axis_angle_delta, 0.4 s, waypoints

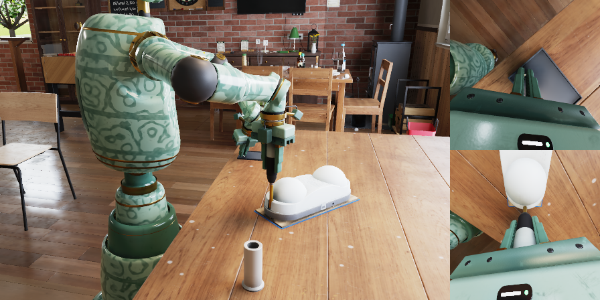R 343 -395 161, 0 -1 -100, 50 -86 0, 30. L 431 122 20, -6 47 -88, 99 13 0, 6. Base. Camera -41 -1303 542, 25 91 -32, 96 -27 -2

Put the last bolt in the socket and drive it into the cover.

right position: 0.0 0.0 -0.7; rotation: 0.83 -0.53 -0.15 0.3; gripper: 0.0
left position: 0.6 0.7 -0.1; rotation: 0.55 0.77 -0.32 0.1; gripper: 2.1
base: 0.0 0.0 0.0
